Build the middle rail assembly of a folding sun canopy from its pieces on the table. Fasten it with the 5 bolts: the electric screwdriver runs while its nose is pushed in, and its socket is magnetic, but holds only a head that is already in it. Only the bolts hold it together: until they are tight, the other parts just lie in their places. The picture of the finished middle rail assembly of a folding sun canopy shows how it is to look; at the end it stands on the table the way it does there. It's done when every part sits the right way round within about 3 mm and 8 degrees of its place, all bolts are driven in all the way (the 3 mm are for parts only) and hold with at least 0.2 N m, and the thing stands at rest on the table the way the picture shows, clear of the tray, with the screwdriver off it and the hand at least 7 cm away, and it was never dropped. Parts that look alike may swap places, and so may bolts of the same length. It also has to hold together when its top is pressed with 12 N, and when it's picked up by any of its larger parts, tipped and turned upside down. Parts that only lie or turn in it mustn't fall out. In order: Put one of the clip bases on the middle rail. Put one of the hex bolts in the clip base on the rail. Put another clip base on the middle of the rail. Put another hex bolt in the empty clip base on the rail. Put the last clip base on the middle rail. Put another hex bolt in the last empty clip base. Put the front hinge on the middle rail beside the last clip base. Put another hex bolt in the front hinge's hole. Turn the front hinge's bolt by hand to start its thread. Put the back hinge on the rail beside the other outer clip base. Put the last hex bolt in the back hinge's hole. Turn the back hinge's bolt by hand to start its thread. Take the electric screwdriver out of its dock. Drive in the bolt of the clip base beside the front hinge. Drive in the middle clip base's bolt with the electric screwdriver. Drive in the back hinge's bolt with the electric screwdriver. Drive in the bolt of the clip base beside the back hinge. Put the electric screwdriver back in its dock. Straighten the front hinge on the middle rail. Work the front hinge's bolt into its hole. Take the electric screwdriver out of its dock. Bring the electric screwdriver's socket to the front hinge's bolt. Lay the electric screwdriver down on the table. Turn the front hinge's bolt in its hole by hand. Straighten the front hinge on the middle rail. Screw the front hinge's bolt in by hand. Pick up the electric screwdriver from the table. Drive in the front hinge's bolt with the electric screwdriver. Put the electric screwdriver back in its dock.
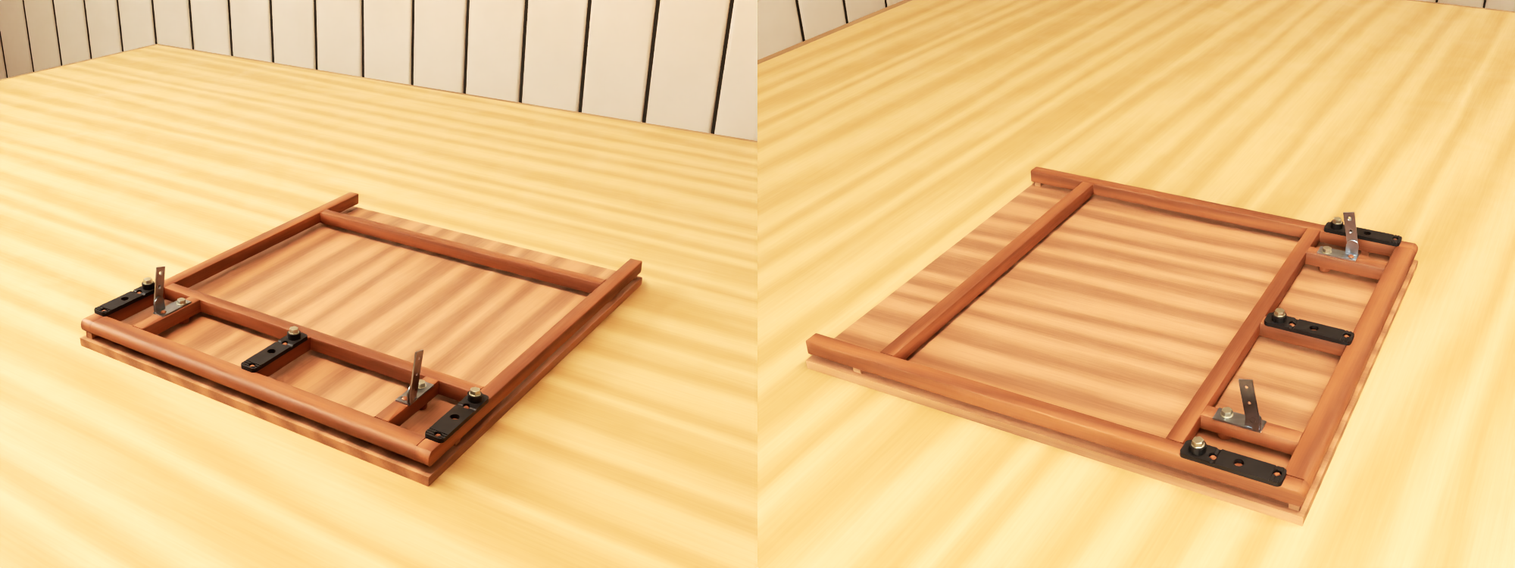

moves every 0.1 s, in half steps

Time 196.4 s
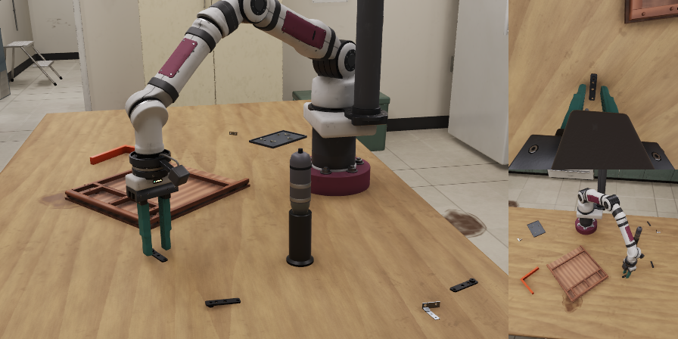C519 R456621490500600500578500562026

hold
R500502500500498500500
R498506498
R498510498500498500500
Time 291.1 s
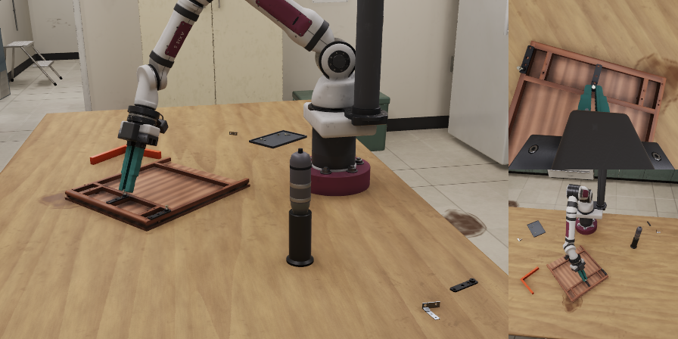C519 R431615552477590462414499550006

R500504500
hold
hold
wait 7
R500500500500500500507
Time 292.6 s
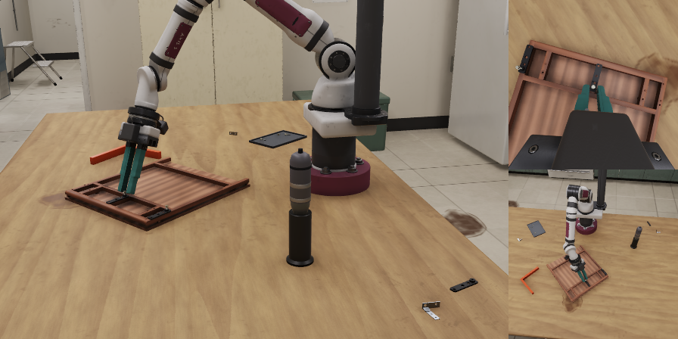C519 R431616552477590462414499550013

hold
hold
hold
hold
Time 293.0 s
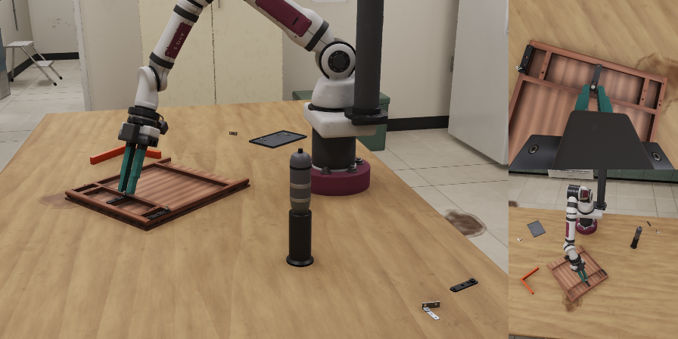C519 R431616552477590462414499550013

hold
hold
hold
hold
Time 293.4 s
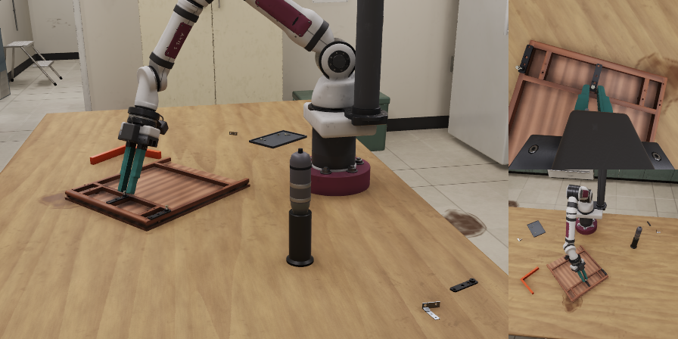C519 R431616552477590462414499550013

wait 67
R500496500
R502490502
R503480505
R505468505
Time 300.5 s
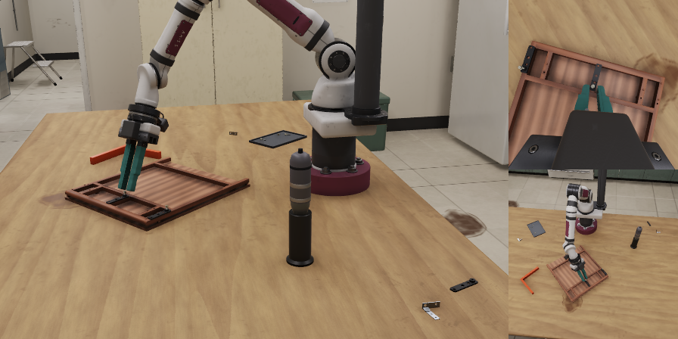C519 R431614552477590462414499550013

R507458497498500498500
R510452484495500495519
R513450460492500490500
R521454435491502486500
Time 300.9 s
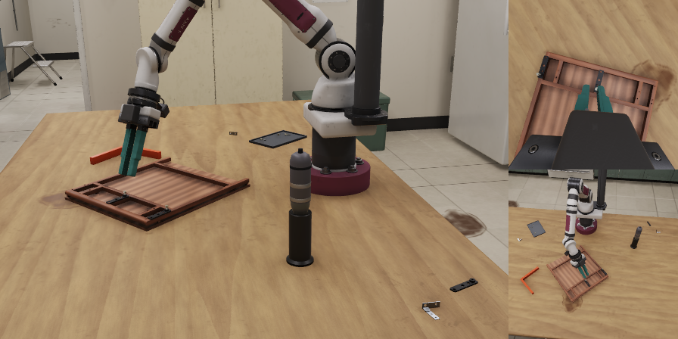C519 R433604549479589460414503551014

R527460416490502481500
R530464404489500477500
R536468397487500475500
R540474396490500473500
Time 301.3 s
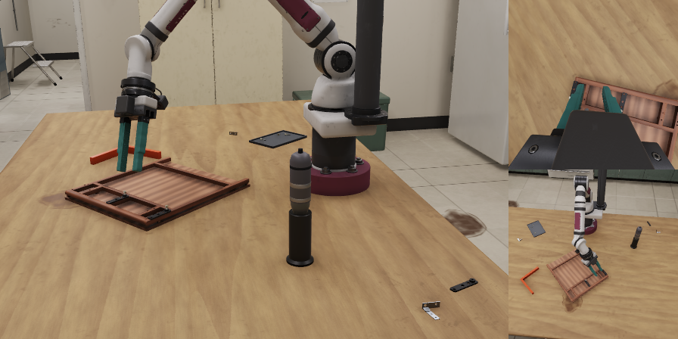C519 R439596530492588454416519551032

R545478400492502473500
R553480401492502472500
R557482404494500472500
R561486405498500471500
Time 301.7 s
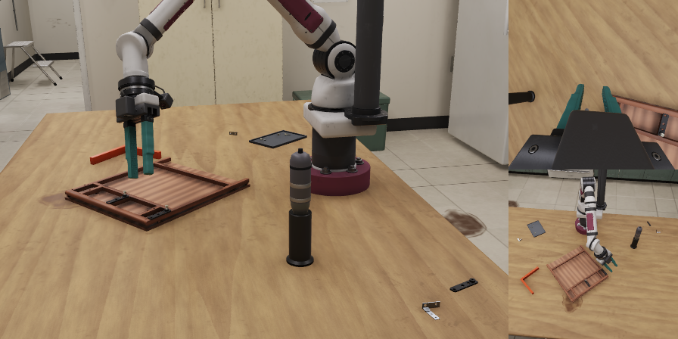C519 R449592510508587451422536551032

R566490408500500471500
R573490414502500472500
R578490419505500470500
R580492420507502471500
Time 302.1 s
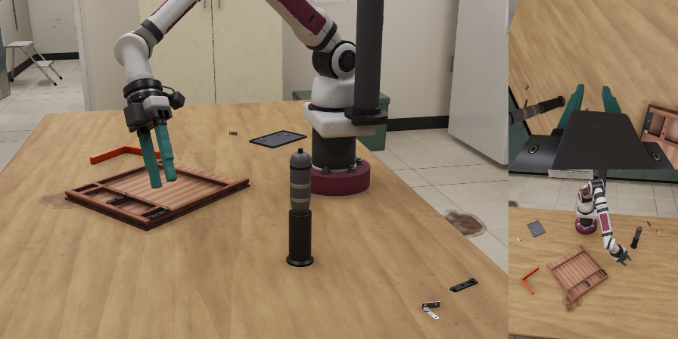C519 R463590492525585454431549553032

R581496422509502471500
R585496425510500474500
R590498430512500474500
R593498435514500474500
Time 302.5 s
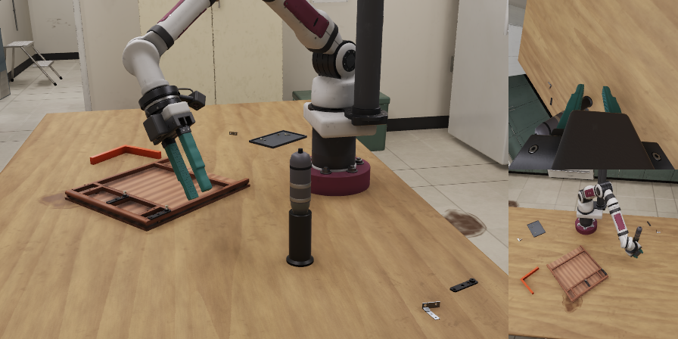C519 R481589476540583460441556559032

R598500440518500475500
R601504445519500478500
R601508451519500478500
R602512456521500480500
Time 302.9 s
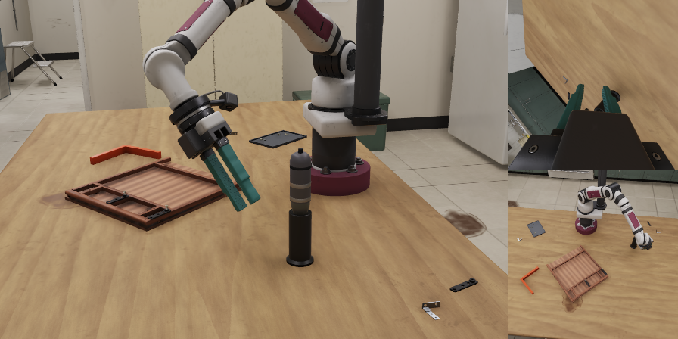C519 R501589465553580472451556567032

R603514462523500481500
R606516469524502483500
R607518473526502485500
R606520477527500488500
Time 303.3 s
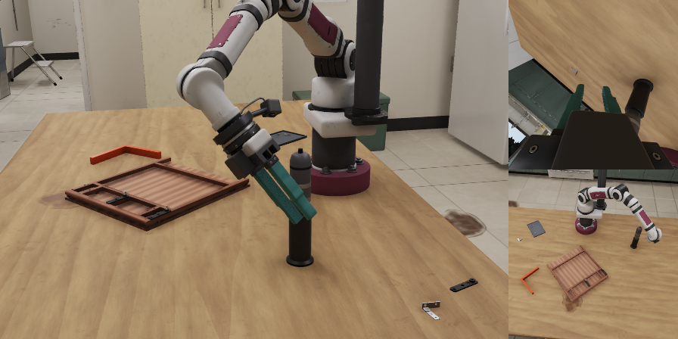C519 R522592458561578486457548577032

R607522481527500488500
R606520487527500490500
R607520491528500492500
R606522495530500495500
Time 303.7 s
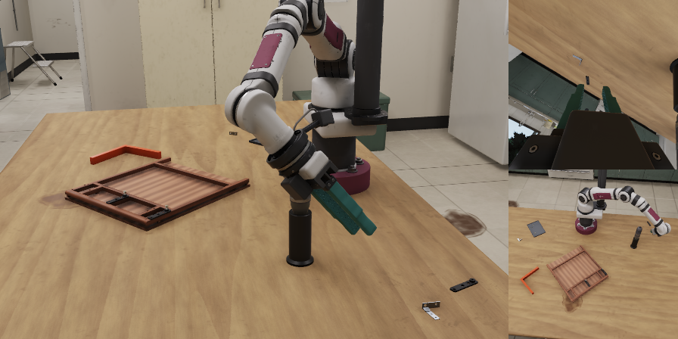C519 R544597455566575502459533585032

R603526499530500496500
R604528503529500498500
R603530509529500498500
R597534514527500500500
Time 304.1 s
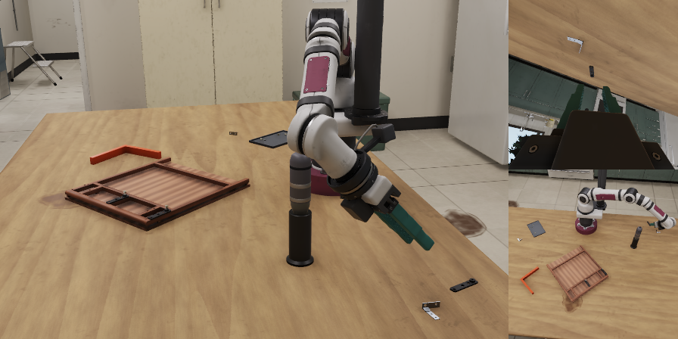C519 R566602456566572519459514590032

R583540513524502501500
R565546511518502502500
R543548508512500501500
R522546503
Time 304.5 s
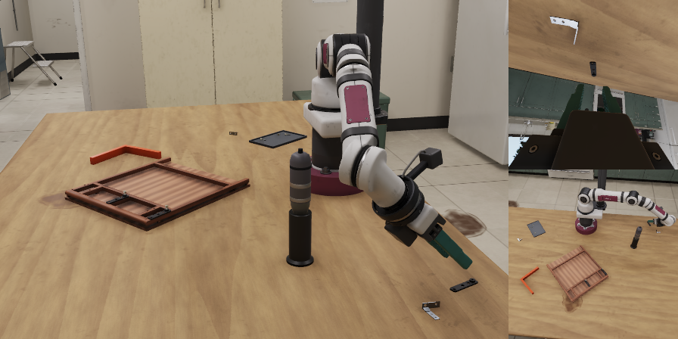C519 R580611458565570529459500591032

R508538500
R502526498
R500514498
hold
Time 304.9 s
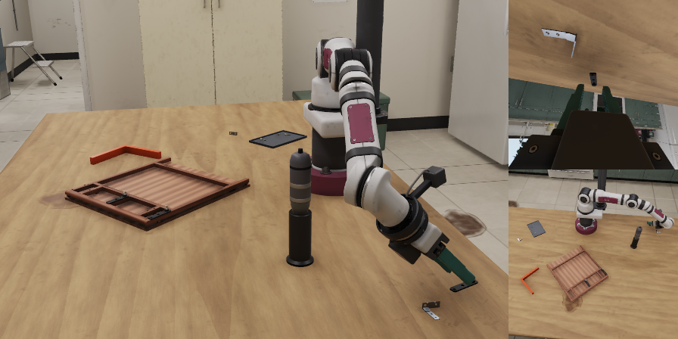C519 R581617458566570529459500591032

hold
hold
hold
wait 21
R500502500502500500496
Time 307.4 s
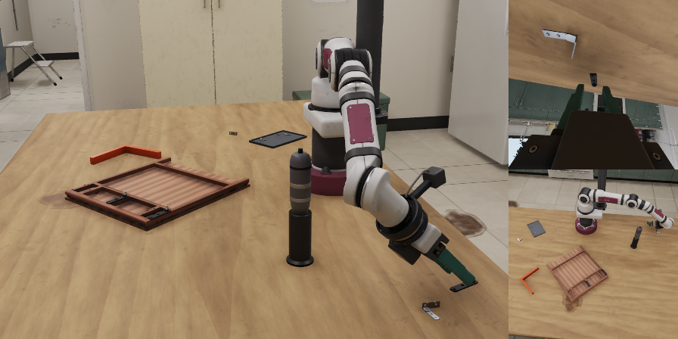C519 R581617458566570529459500591032

R500506500
R502510500
R502512498
R502512498
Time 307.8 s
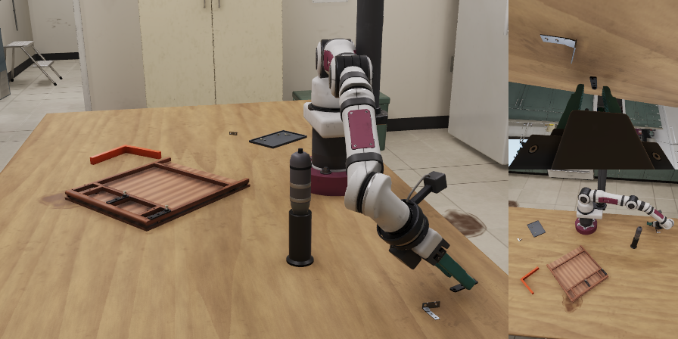C519 R581619458565570530459499591031

R502512498
R500512498500500500496
R500510500
R500508500
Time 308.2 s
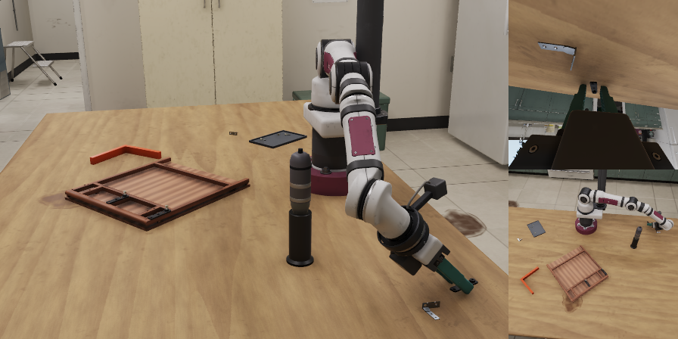C519 R581621458565570530459499591024

R500506500
R500500500
hold
hold
hold
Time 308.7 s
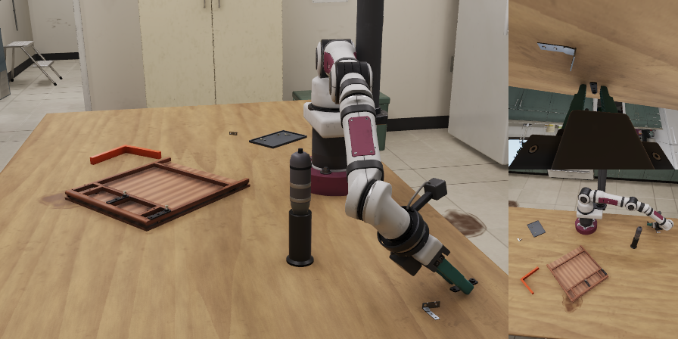C519 R581621458565570530459499591024

hold
hold
R498500500500500500496
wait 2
R500500500500502500496
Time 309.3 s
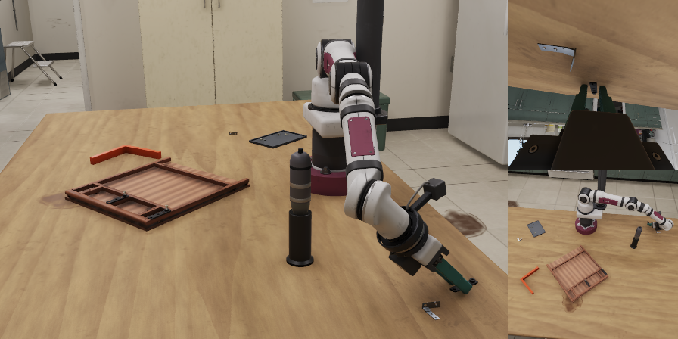C519 R581621458565570529459500591016

hold
R500500500500500500496
hold
R500500500500500500497
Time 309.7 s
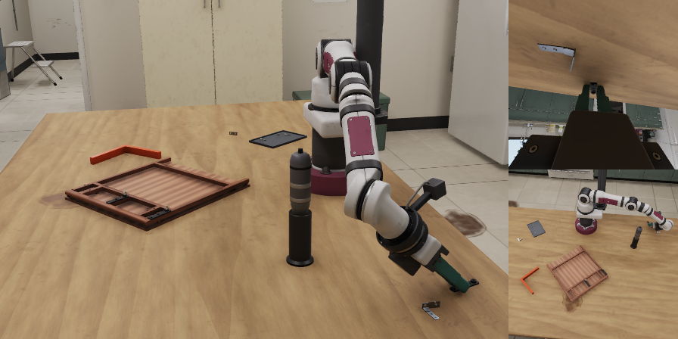C519 R581621458566570529460500592012

hold
R500500500500500500497
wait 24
R500496500
R502490500
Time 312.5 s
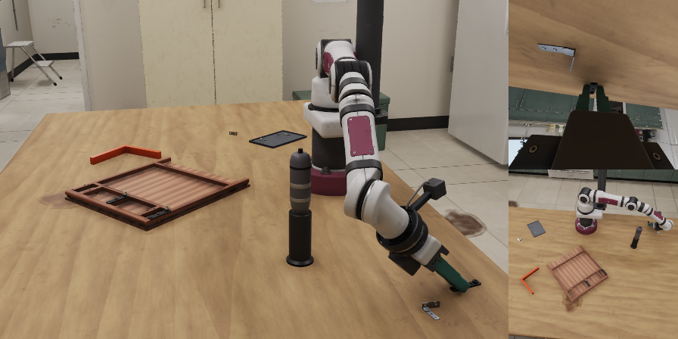C519 R581621458566570529460500592011

R498480500498498502500
R490468498495496503500
R475458494490492506500
R457450492484486509500
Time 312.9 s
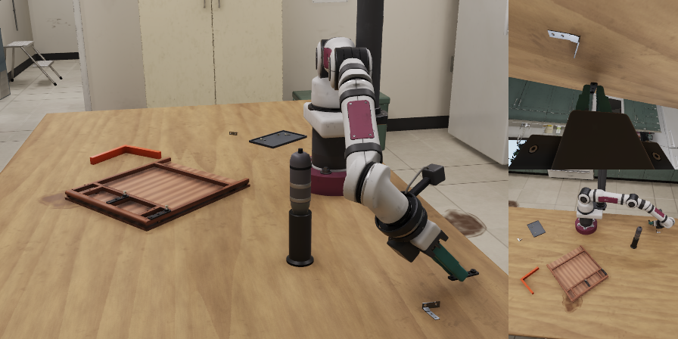C519 R579615457563572528457502590011

R434450491476480513500
R412456490471472518500
R397462491472466522500
R391466492474464523500
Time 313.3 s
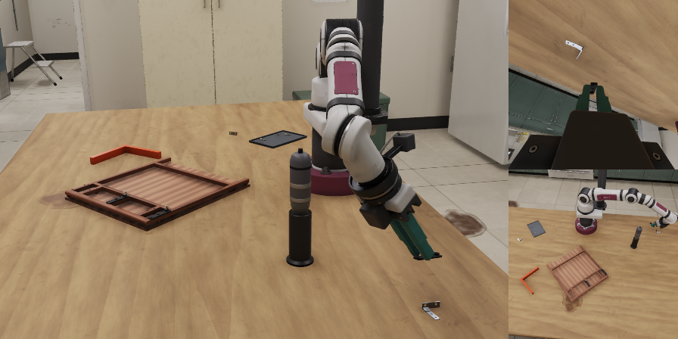C519 R562605455550584524441513580011

R388472497478462524500
R386478505482460525500
R384484513486458526500
R383488520492456525500
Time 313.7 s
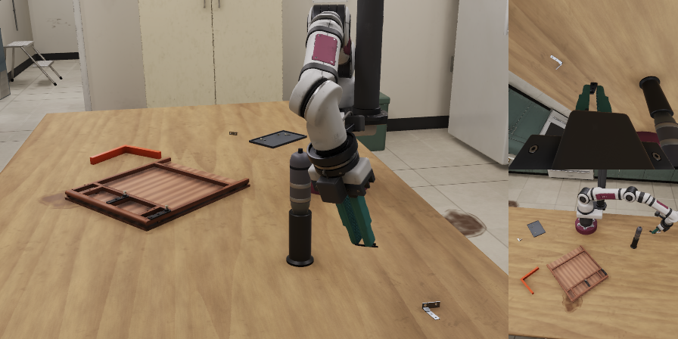C519 R539600456529593522420511558011

R385492529497456524500
R385498537501456521500
R387502546508456520500
R392506551512456519500
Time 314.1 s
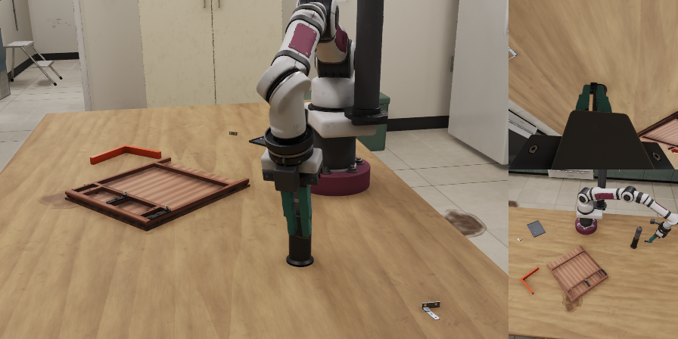C519 R515599463508596528405499531011

R397510556516456518500
R402516562519456515500
R404520568524458512500
R408522571527460508500
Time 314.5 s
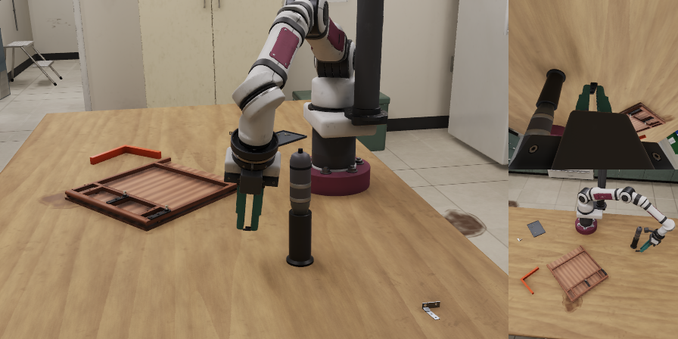C519 R495602476489591539401488500011

R413526575531462507500
R421532576534462504500
R429538576537464500500
R436544572535468498500
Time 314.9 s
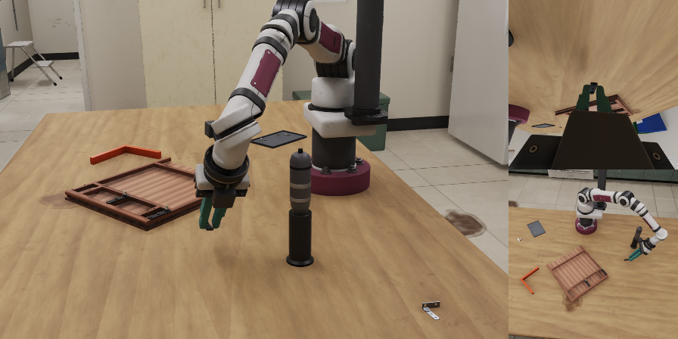C519 R478608491476581554405490471011

R451546561531476497500
R465546545525482498500
R479538528517488498500
R491528514
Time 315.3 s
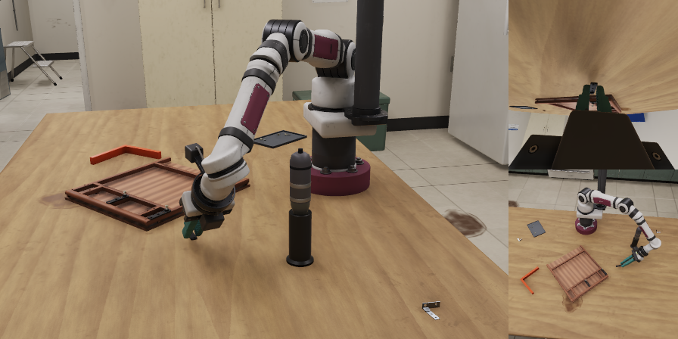C519 R471617501470571564410500457011

R497516503
hold
hold
hold
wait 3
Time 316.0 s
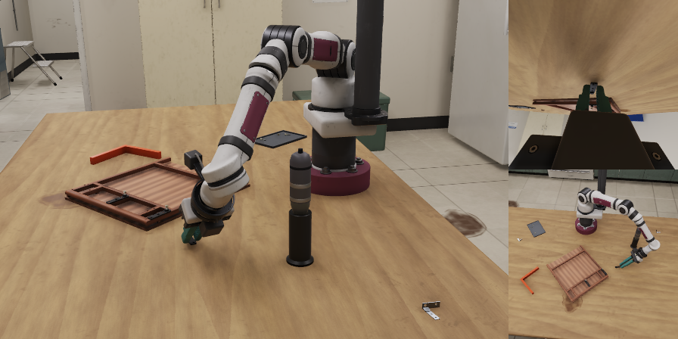C519 R470619501469570564410500457011

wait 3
R500504500
R500508500
R500510500
R500510500
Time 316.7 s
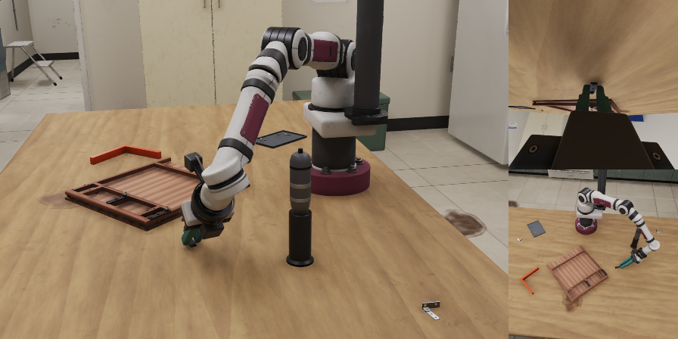C519 R470621501469570564410500457011

R500508500
R498508500500500500515
R500500500
hold
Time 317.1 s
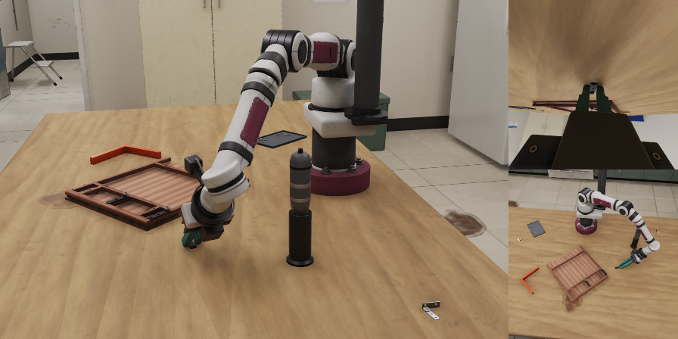C519 R470621501469570564410500457011

hold
hold
hold
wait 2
R500498500498500500500
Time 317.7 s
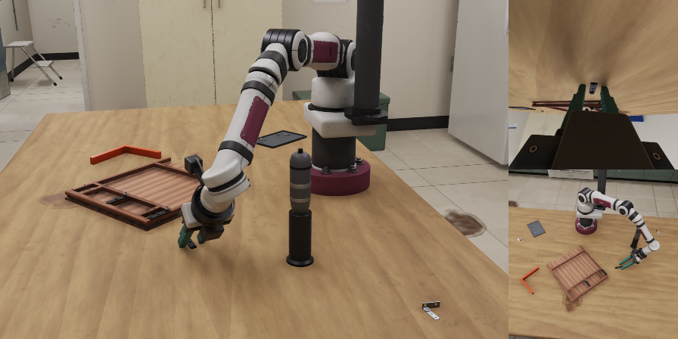C519 R470621501469570564410500457026

R500494500496500499500
R500492502489500493500
R500490502478502489500
R499492504467502484500
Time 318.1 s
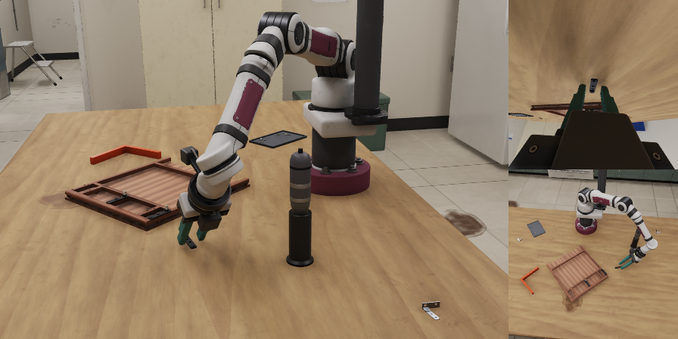C519 R470620502473579556410500457026

R499496504459502480500
R499498504454502477500
R499498504452502475500
R499498504452502477500
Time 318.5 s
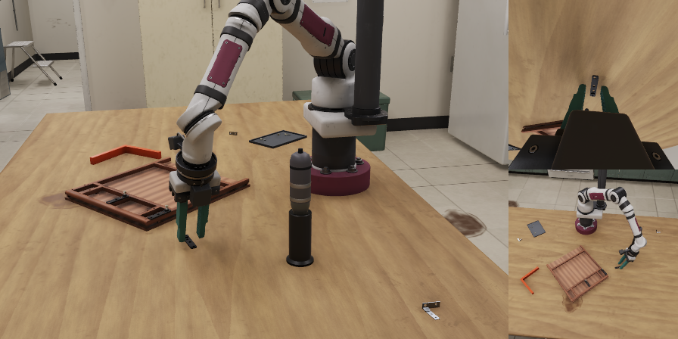C519 R470620503488596527409501458026

R499496504452502477500
R500494502453502479500
R498494502457502482500
R498496502466502486500
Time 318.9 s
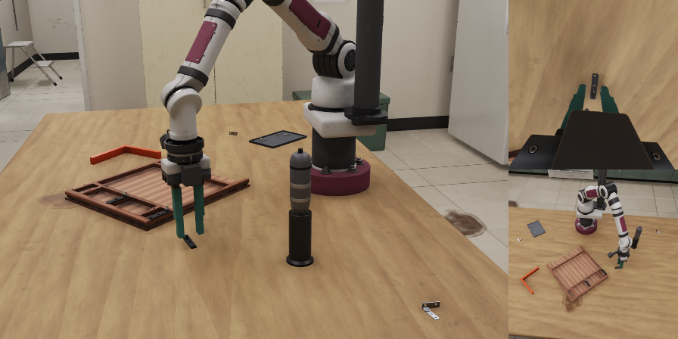C519 R470619504502600496409500460026

R498496502476502490500
R500498500487502495500
hold
hold
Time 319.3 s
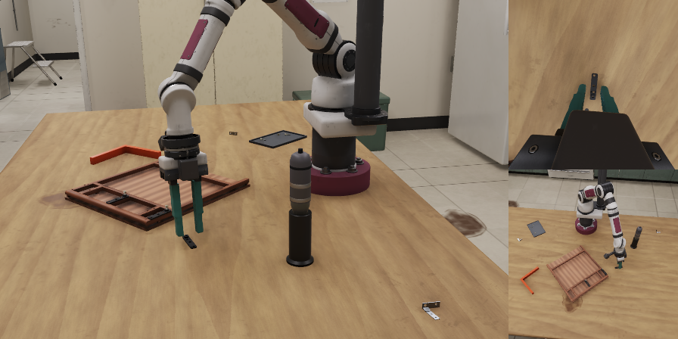C519 R470618504505599488408499460026

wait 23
R500500500500500500496
R500504500
R498508500
R498510500
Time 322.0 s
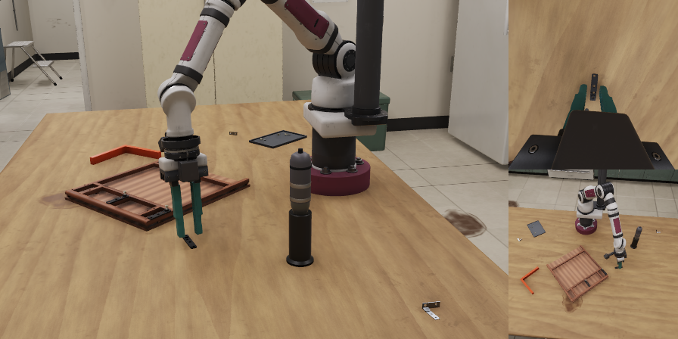C519 R470619504505599488408499460022

R500512500498498500500
R500512500
R500512500
R500510500
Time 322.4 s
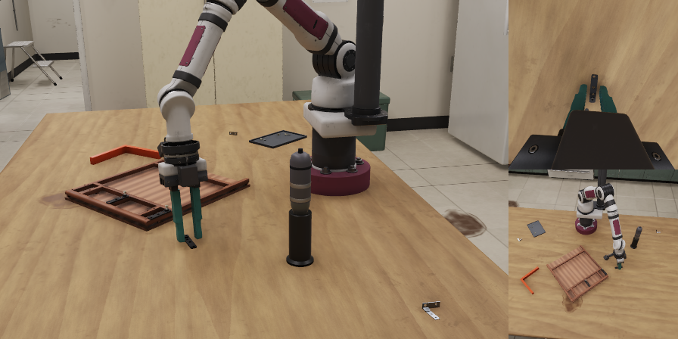C519 R469622504505599487409499460022

R500508500
R498506500
R498506500
R500500500
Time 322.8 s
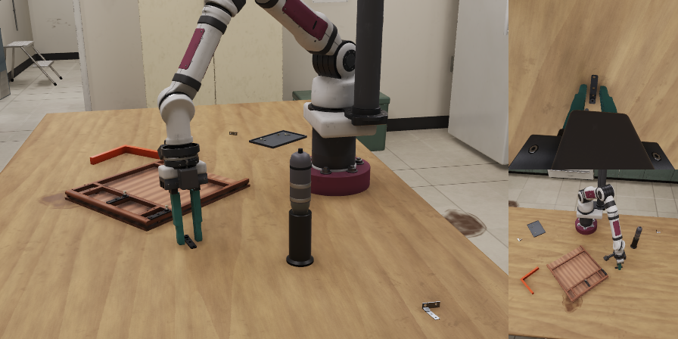C519 R469623504505599487409500460022

hold
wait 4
R500500500500500500496
hold
hold
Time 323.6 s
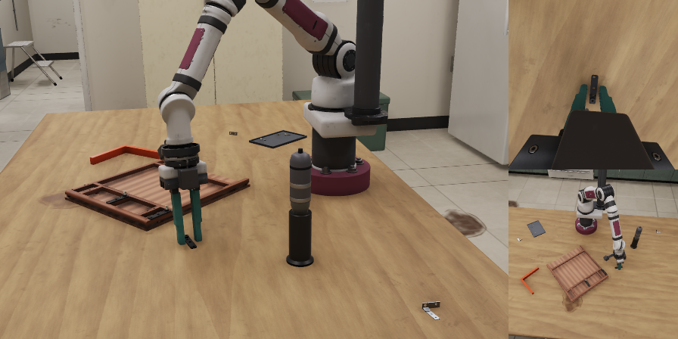C519 R469623504505599487408499460018

R498500500500500500496
hold
R500500500500500500496
hold
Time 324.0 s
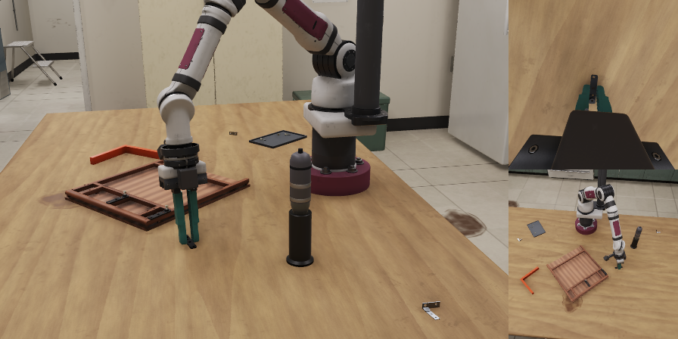C519 R469623504505599487409499460012

R500500500500500500497
hold
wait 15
R500496500
R500490500
